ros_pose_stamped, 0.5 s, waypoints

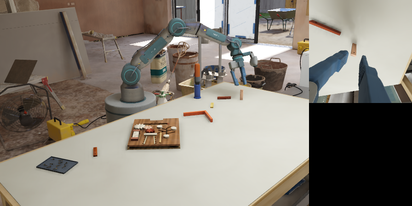R 555 477 104, 38 -8 -92, 55 82 15, 34. Base. Camera 1691 -1250 713, -71 62 -34, 67 74 -5
pose: {position: {x: 0.5554, y: 0.4768, z: 0.1041}, orientation: {x: 0.298, y: 0.933, z: 0.018, w: 0.199}}
gripper: {position: 0.0339}
base: {forward: 0.0000, left: 0.0000, turn_left: 0.000}

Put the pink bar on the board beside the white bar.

pose: {position: {x: 0.5403, y: 0.4891, z: 0.0876}, orientation: {x: 0.215, y: 0.857, z: -0.111, w: 0.456}}
base: {forward: 0.0000, left: 0.0002, turn_left: 0.000}
